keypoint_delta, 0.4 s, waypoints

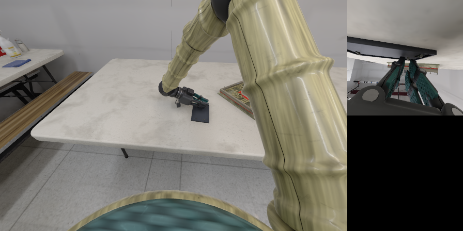R 171 467 575, 90 43 -3, 12 -18 98, 13. Base. Head 6 44. Camera 1263, 0 70 71, 100 0 0

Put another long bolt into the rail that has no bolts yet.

R502481509498498483499505493 B500500500
